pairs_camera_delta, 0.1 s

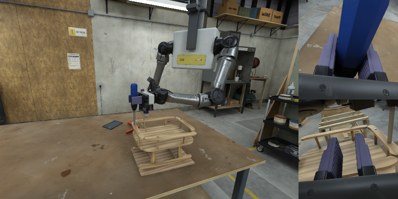R -9 50 857, 18 8 -98, -98 2 -18, 22. L -85 1 716, -87 12 -47, -49 -23 84, 32. Base. Camera 519, 3 -97 -25

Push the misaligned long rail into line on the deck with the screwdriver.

R: position x=+0 y=+0 z=+0 | L: position x=+0 y=+3 z=+1 rotation rx=+0.0 ry=-0.1 rz=+0.2 grip=-12 | base forward=+0 left=+0 turn_left=+0.0
